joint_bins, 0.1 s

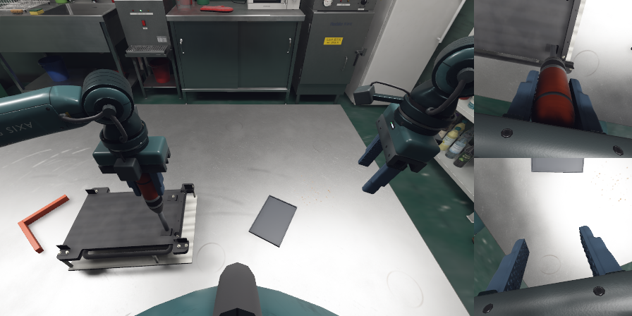R joints 77 65 -66 118 -85 94 -22, 402 -249 1053, 5 16 -99, 96 -26 0, 60. L joints 84 49 -83 117 -93 93 69, 403 180 1003, 1 0 -100, 3 -100 0, 34. Torso joints 440. Base. Head 0 44. Camera 111 0 1372, 72 0 -69, 0 -100 0

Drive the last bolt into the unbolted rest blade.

128 128 128 128 128 128 128 140 128 128 128 128 128 128 128 56 128 128 128 128 128 128
